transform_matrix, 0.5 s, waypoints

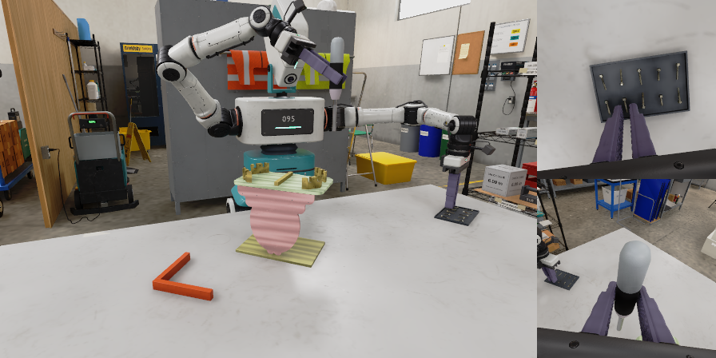R 537 -10 423, 58 59 -56, 70 -71 -1, 32. L 485 453 25, 0 0 -100, 52 -85 0, 11. Base. Camera 1328 -427 409, -92 27 -27, 29 96 0
right matrix: 0.405 0.703 0.584 0.537 0.387 -0.711 0.587 -0.010 0.828 -0.012 -0.560 0.423; gripper: 0.032
left matrix: 0.852 0.523 -0.003 0.485 0.523 -0.853 -0.002 0.453 -0.003 0.000 -1.000 0.025; gripper: 0.011
base: 0.000 0.000 0.000

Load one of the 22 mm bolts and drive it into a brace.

right matrix: 0.404 0.704 0.584 0.536 0.386 -0.710 0.588 -0.010 0.829 -0.012 -0.559 0.424; gripper: 0.000
left matrix: 0.853 0.523 -0.001 0.487 0.523 -0.853 0.000 0.455 -0.001 0.000 -1.000 0.015
